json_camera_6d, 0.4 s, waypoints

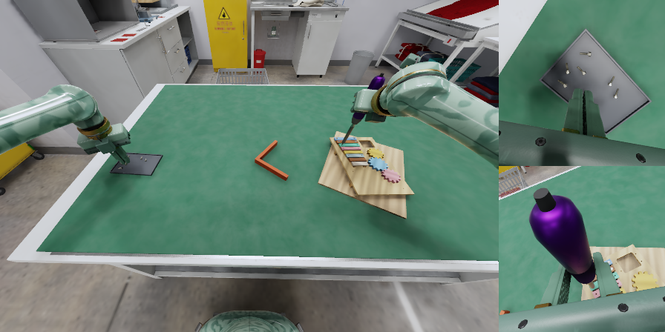R 343 -172 506, 19 -17 97, 97 19 -16, 31. L -424 -21 564, -2 62 79, 89 -34 29, 2. Base. Head 0 50. Camera 456, 0 -65 -76
{"right": {"position": [0.343, -0.172, 0.506], "rotation": [0.153, -0.968, -0.199, 0.969, 0.186, -0.160], "gripper": 0.031}, "left": {"position": [-0.424, -0.021, 0.564], "rotation": [-0.451, -0.708, 0.544, 0.893, -0.344, 0.292], "gripper": 0.002}, "base": [0.000, 0.000, 0.000], "head": [0.001, 0.867]}

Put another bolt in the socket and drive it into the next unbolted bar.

{"right": {"position": [0.343, -0.169, 0.510], "rotation": [0.156, -0.968, -0.197, 0.970, 0.188, -0.155], "gripper": 0.000}, "left": {"position": [-0.346, -0.061, 0.532], "rotation": [-0.609, -0.595, 0.525, 0.793, -0.465, 0.394], "gripper": 0.000}, "base": [0.000, 0.000, 0.000], "head": [0.001, 0.867]}
